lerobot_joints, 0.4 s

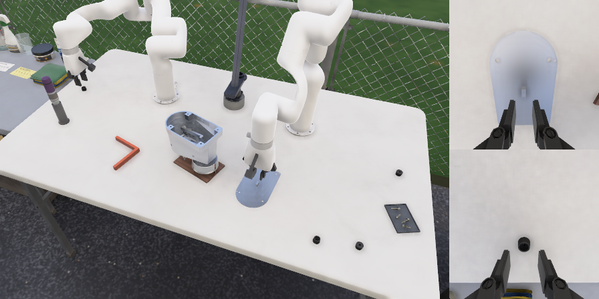R joints 21 -71 -89 131 -75 78 -119, 146 -746 65, 0 0 -100, 100 0 0, 40. L joints 58 2 -45 144 2 35 4, 442 243 75, 0 0 -100, -11 -99 0, 24. Camera 1255 409 1010, -66 -24 -71, -34 94 0
{"right_j1.pos": 21.2, "right_j2.pos": -70.7, "right_j3.pos": -89.4, "right_j4.pos": 131.1, "right_j5.pos": -74.7, "right_j6.pos": 78.0, "right_j7.pos": -119.4, "right_grip.pos": 45, "left_j1.pos": 57.9, "left_j2.pos": 1.5, "left_j3.pos": -45.1, "left_j4.pos": 144.3, "left_j5.pos": 2.2, "left_j6.pos": 34.6, "left_j7.pos": 4.5, "left_grip.pos": 27}

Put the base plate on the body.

{"right_j1.pos": 21.2, "right_j2.pos": -70.7, "right_j3.pos": -89.4, "right_j4.pos": 131.1, "right_j5.pos": -74.7, "right_j6.pos": 78.0, "right_j7.pos": -119.4, "right_grip.pos": 45, "left_j1.pos": 56.5, "left_j2.pos": 8.1, "left_j3.pos": -42.5, "left_j4.pos": 144.7, "left_j5.pos": 11.4, "left_j6.pos": 29.7, "left_j7.pos": -1.8, "left_grip.pos": 27}
